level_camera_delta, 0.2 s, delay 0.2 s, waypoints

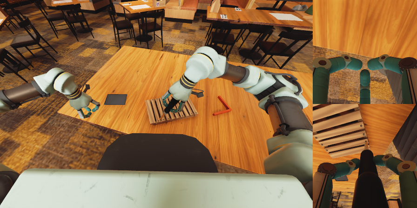R 63 413 291, -33 94 -1, -49 -18 -85, 21, tips 0 -17 146, 23 11 146, -12 7 145. L -372 513 313, 0 100 0, 89 0 45, 11, tips 0 14 132, 12 -7 132, -12 -7 132. Base. Camera 602, 0 81 59, 100 0 0

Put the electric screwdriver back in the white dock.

R448476498501500463485t500519490i473485485m523487483 L500500500500500500501t500499500i500500500m501500500 B500500500
